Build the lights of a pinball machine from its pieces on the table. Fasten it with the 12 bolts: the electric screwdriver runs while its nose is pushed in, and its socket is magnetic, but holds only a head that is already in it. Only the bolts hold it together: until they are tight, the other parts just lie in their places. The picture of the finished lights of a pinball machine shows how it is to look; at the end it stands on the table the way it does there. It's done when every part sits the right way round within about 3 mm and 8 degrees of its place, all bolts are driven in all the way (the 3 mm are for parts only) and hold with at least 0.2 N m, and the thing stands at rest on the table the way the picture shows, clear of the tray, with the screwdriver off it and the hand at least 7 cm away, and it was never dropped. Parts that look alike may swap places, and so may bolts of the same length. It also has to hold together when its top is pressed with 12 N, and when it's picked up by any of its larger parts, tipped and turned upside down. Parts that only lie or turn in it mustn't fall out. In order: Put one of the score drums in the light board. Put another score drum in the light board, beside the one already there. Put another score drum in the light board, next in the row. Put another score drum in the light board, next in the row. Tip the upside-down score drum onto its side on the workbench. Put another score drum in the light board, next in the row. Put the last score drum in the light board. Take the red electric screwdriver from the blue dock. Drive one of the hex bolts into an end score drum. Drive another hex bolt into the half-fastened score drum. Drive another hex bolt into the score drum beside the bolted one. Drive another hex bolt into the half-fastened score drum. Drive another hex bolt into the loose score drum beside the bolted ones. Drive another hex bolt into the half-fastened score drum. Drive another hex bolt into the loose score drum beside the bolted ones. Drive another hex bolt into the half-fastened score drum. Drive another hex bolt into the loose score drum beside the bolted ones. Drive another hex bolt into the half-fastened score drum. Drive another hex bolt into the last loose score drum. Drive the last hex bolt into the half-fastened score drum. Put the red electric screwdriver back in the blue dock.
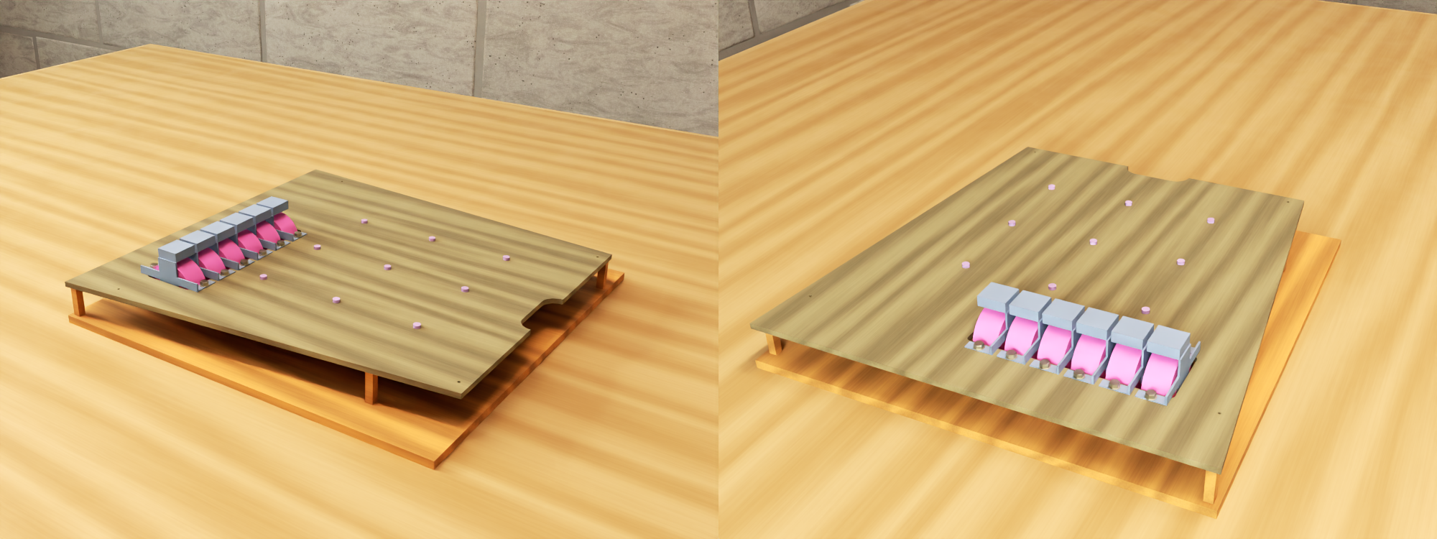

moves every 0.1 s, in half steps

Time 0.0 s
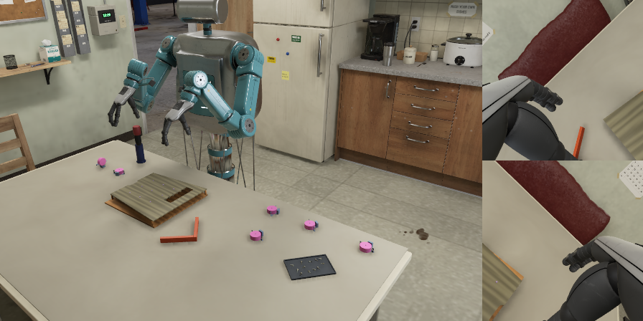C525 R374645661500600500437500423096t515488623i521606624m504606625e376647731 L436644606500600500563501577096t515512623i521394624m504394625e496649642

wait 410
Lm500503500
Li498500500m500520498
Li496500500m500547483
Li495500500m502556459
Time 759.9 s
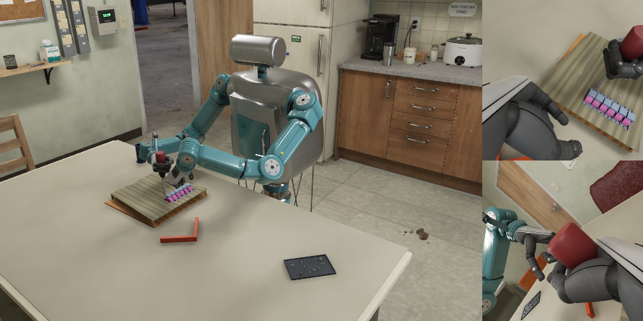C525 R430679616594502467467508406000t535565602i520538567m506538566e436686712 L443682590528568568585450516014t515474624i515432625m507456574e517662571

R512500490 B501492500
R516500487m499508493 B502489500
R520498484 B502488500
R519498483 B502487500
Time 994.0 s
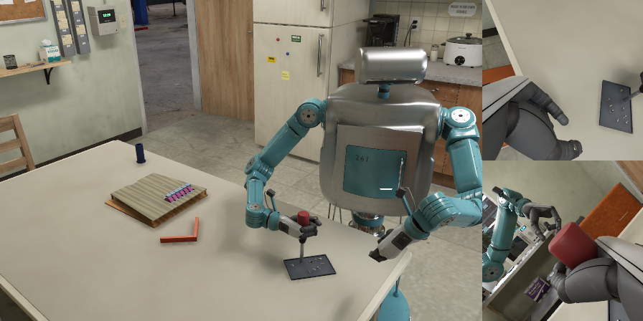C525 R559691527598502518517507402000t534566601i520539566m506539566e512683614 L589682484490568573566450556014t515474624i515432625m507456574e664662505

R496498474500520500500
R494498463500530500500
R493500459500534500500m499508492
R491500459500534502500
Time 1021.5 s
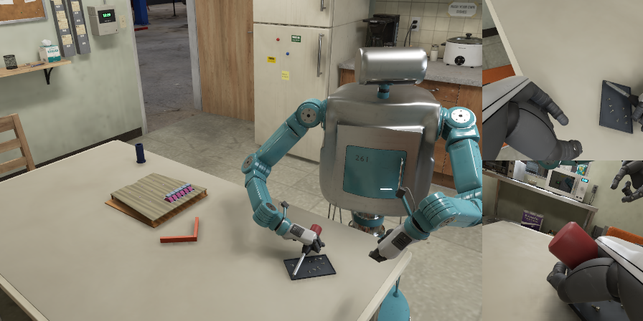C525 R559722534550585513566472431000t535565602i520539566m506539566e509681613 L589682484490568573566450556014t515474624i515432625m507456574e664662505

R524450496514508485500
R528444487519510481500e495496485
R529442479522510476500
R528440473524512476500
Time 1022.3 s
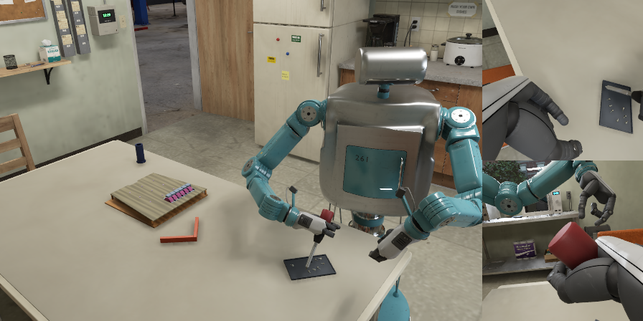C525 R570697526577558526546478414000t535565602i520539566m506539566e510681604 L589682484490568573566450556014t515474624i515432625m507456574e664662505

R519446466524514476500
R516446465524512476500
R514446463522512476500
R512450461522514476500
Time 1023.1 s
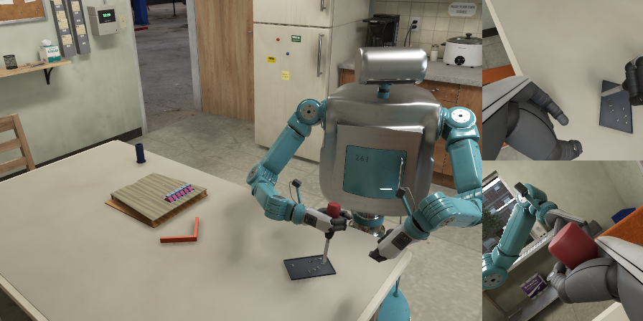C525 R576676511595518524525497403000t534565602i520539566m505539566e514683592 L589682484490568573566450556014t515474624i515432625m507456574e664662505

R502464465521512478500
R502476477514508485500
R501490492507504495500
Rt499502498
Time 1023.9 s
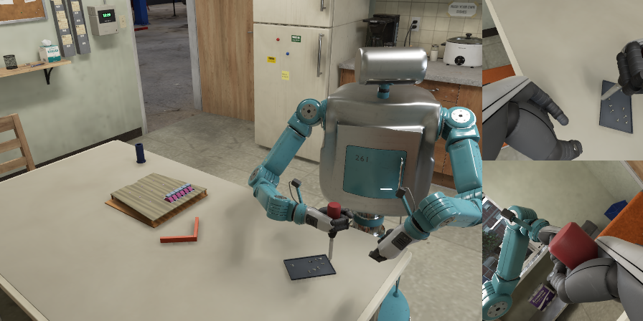C525 R576669504598502519519507402000t534566601i520539566m506539566e515683589 L589682484490568573566450556014t515474624i515432625m507456574e664662505

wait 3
Rt500502499
hold
hold
Rt499502500
hold
hold
Rm499508492
Rt499502498
hold
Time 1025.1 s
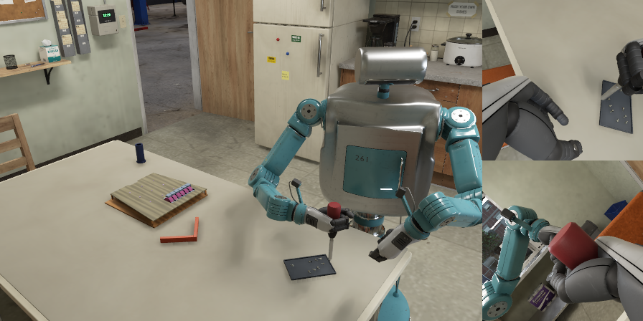C525 R576669504598502519519507402000t535565602i520539566m505539566e515683589 L589682484490568573566450556014t515474624i515432625m507456574e664662505

hold
Rm500508492
hold
Rm501508492
B499497498
B497488493
B494476485
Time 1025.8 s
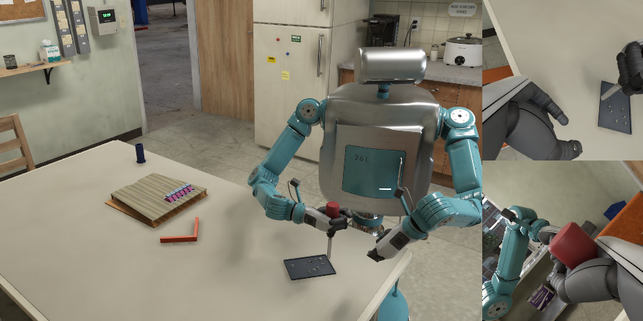C525 R574669505598502518518507402000t534565602i520539566m506539566e513683591 L587682486490568573566450556014t515474624i515432625m507456574e661662506

B491463477
Ri501508490 B488453471
B486446467
B485442464
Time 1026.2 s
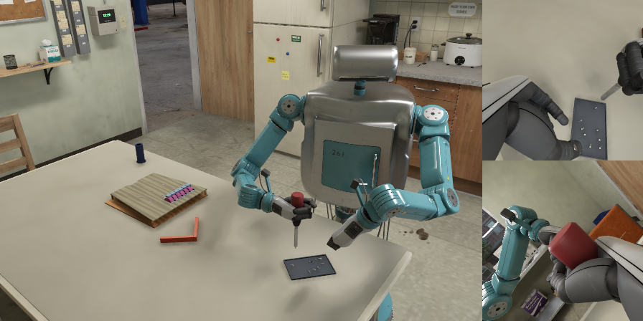C525 R549669521600502510510507401000t534565602i520539566m506539566e496683612 L560682501496568574571450550014t515474624i515432625m507456574e636662514

Rt499503498 B484441463
B484442463
B486446466
B488453471
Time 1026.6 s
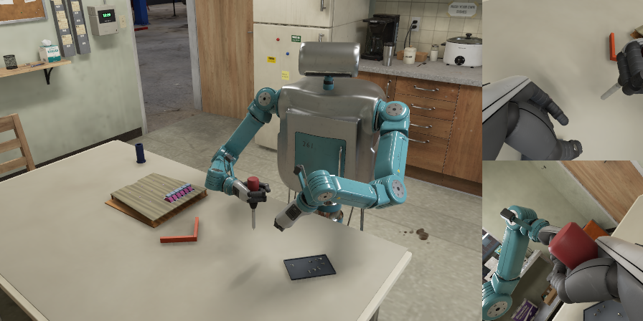C525 R517669546600502498498506400000t534565602i520539566m506539565e475683642 L526681524505568573576450542014t515474624i515432625m507456574e603662529

B490463477
B493474483
B497487491
B500494496
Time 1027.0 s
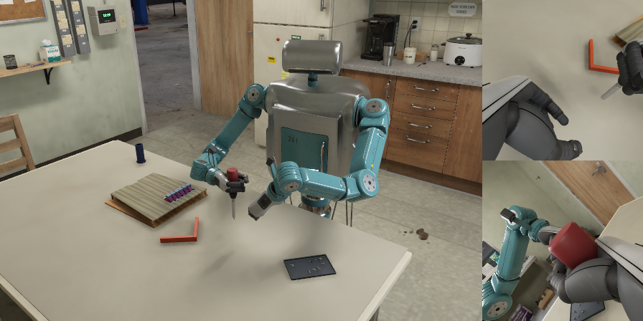C525 R503669559600502493493506400000t534565602i520539566m506539565e467683657 L511681537509568573578450538014t515474624i515432625m507456574e588662537

Ri501508491 B501489493
B501476485
B501462476
B501451470
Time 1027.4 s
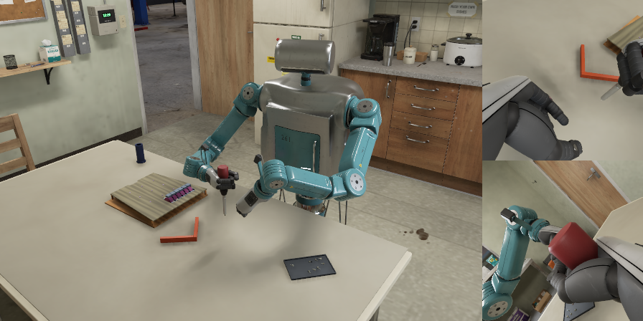C525 R492669567599502489489507401000t534565602i520539566m506539566e459683666 L499682544512568573580450534014t515474624i515432625m507456574e576662542

Rt500502499 B501444466
B500440463
B500438462
B501439463
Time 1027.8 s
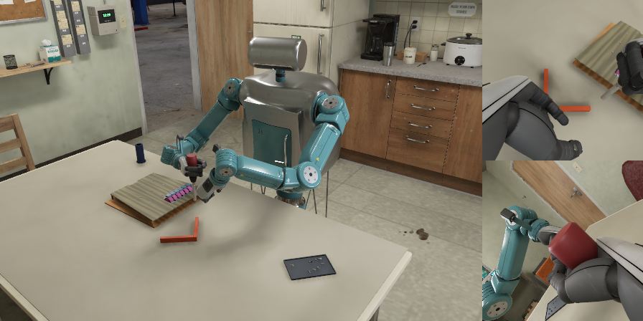C525 R462669592597502478478507403000t535565602i520539566m506539566e440683694 L466682568520568571583450525014t515474624i515432625m507456574e542662557

B501444465
B500452469
Rm499508492 B500461475
B501472482
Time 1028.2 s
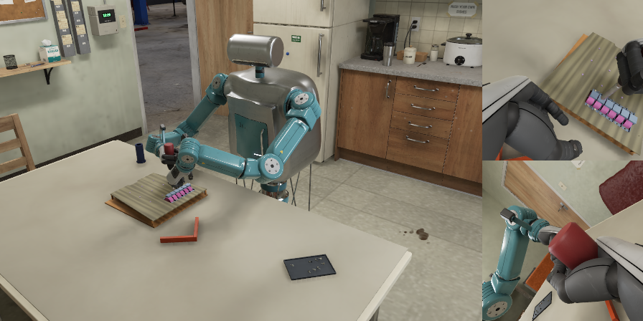C525 R439669616595502468468506405000t535565602i520539566m505539565e427683719 L440681592527568568585450517014t515474624i515432625m507456574e515662573

B501485490
hold
hold
Rm501508492
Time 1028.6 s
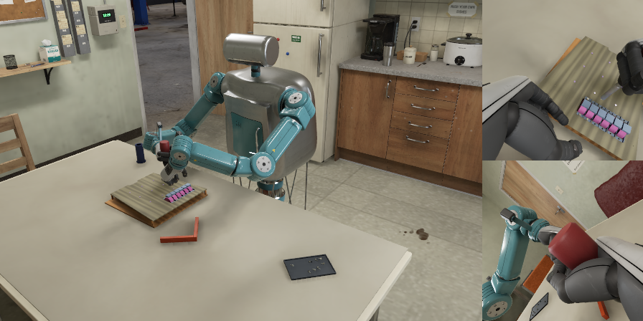C525 R435669619594502467467507406000t535565602i520539566m505539565e425683724 L437682596528568568585450515014t515474624i515432625m507456574e511662576

hold
hold
hold
hold
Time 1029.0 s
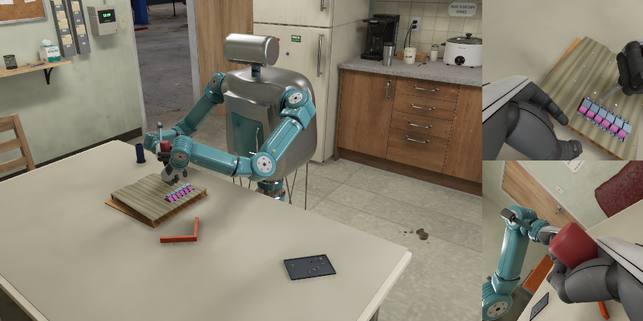C525 R435669619594502467467507406000t535565602i520539566m506539565e425683724 L436682596528568568585450515014t515474624i515432625m507456574e511662576

Rt499503498
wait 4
Rt499502498
hold
hold
hold
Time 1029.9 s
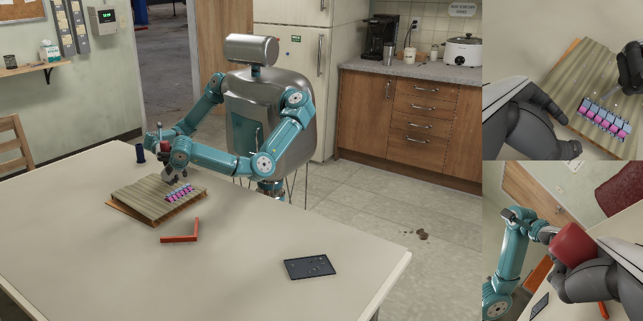C525 R435669619594502467467507406000t534566601i520539566m506539565e425683724 L436682596528568568585450515014t515474624i515432625m507456574e511662576

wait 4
Rt500502499
hold
hold
hold
Rt499502499
hold
hold
Rm500508492
hold
hold
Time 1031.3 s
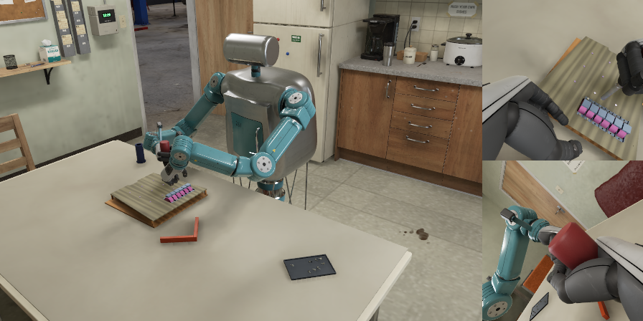C525 R435669619594502467467507406000t535565602i520539566m505539565e425683724 L436682596528568568585450515014t515474624i515432625m507456574e511662576

Rt499502499
hold
hold
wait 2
Ri502508491
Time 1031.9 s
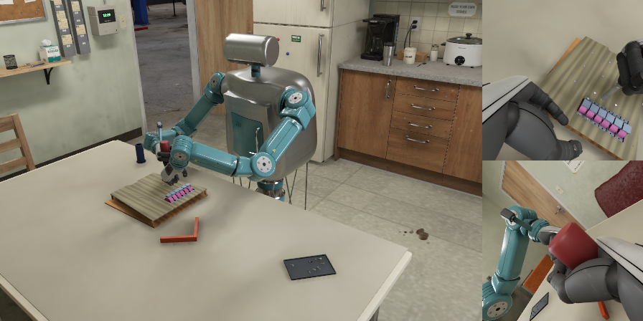C525 R435669619594502467467507406000t534565602i520539566m505539565e425683724 L436682596528568568585450515014t515474624i515432625m507456574e511662576

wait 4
Rt500502499
hold
hold
hold
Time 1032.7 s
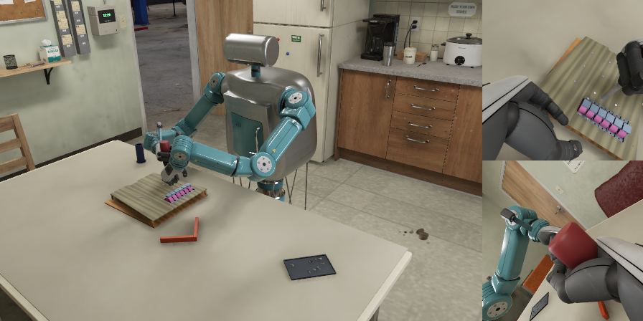C525 R435669619594502467467507406000t535565602i521539566m505539565e425683724 L436682596528568568585450515014t515474624i515432625m507456574e511662576

Ri501509491
hold
hold
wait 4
Rt499503498
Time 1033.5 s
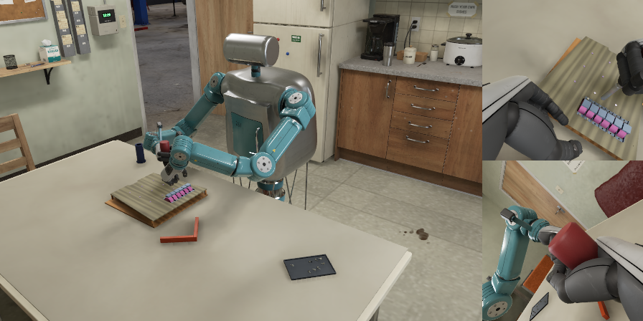C525 R435669619594502467467507406000t535565602i520539566m505539565e425683724 L436682596528568568585450515014t515474624i515432625m507456574e511662576

hold
hold
hold
Ri501508491
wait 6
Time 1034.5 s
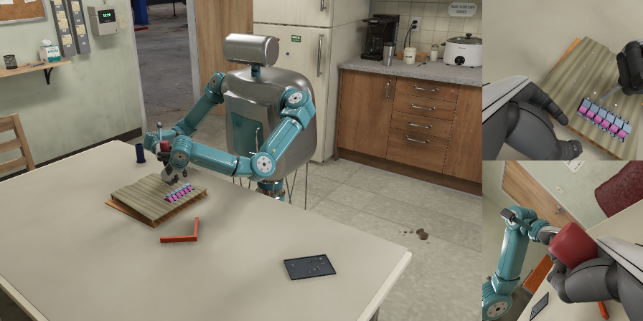C525 R435669619594502467467507406000t535566602i520539566m505539565e425683724 L436682596528568568585450515014t515474624i515432625m507456574e511662576

hold
hold
hold
Rt499502499
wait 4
R496508503
R491524506
R489538508
